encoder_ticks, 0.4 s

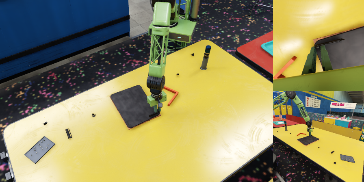R joints -11 52 101 14 21 -49, 891 181 775, 10 11 -99, 73 -68 0, 15. Torso joints 630. Base. Camera 1785 420 1971, -62 -26 -73, -36 93 -3
1924,2636,3199,2212,2284,1486,15,630,0,0,2048

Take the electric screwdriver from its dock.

1924,2634,3199,2211,2285,1487,10,630,0,0,2048
